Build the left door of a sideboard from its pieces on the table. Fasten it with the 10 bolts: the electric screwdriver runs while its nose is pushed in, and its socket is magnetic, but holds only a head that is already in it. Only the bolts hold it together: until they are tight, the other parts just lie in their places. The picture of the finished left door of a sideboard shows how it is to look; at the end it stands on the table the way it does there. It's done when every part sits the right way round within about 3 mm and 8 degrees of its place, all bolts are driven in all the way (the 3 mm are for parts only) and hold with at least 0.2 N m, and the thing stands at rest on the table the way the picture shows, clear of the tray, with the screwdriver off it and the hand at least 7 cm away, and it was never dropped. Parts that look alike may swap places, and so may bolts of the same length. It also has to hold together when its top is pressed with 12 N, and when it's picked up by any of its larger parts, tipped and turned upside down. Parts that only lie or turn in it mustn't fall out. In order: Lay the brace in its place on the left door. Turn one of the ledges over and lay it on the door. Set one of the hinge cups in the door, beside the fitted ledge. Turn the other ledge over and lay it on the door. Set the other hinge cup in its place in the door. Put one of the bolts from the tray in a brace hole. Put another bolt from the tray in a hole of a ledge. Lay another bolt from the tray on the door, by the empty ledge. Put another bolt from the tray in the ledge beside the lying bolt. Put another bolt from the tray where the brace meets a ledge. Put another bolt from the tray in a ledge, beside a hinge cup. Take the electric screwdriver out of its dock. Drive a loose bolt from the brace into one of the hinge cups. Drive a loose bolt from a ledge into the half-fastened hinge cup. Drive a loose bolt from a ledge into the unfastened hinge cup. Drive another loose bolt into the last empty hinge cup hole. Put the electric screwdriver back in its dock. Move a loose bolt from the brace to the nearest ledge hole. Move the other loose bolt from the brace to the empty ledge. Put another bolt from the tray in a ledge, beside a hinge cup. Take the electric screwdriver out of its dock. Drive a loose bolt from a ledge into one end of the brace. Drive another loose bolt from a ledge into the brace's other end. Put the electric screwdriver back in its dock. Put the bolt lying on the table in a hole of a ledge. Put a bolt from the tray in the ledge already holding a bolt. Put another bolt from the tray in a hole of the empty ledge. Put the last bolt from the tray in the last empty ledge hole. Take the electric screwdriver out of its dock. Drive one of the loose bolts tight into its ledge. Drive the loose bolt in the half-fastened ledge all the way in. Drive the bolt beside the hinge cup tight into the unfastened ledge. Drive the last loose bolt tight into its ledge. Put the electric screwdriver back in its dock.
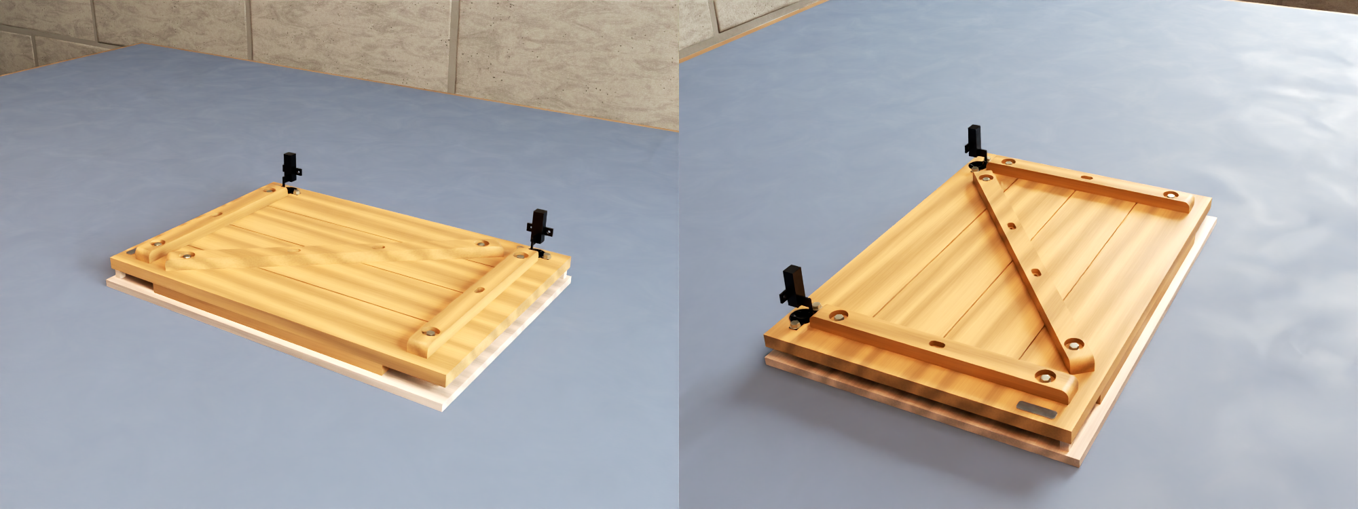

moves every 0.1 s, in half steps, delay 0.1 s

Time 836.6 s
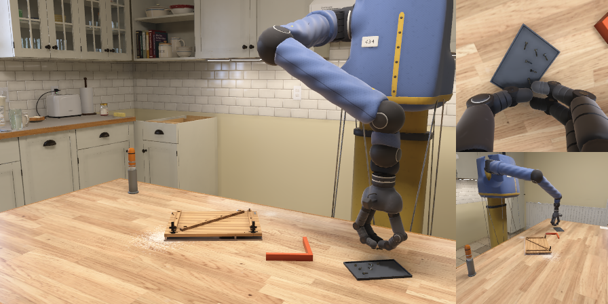C511 R603614517500600500441500581000t500490659i515508660m485507659e540474585

R424466544500518500500
R423468542502518499500
R424468544502516499500
R421472547501516502500
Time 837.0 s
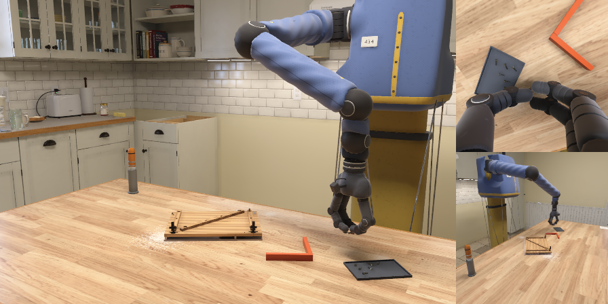C511 R586606527500600499452501588000t500490658i515508660m485507659e522469596

R421478552501516502500e439480557
R421482552502516499500
R423486548502516499500
R422492549503518501500
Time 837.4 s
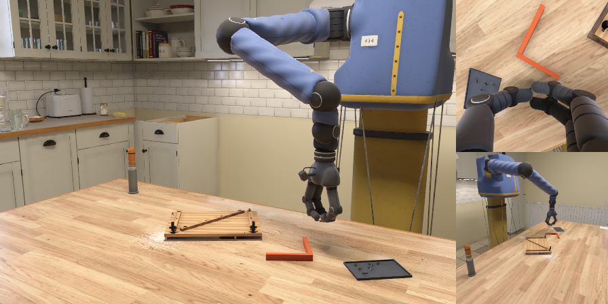C511 R568602538500600499463501593000t500490658i515508660m485507659e507465610

R419494548501518502500
R417498549500516500500e448492567
R421500552500516500500
R423498553500516500500
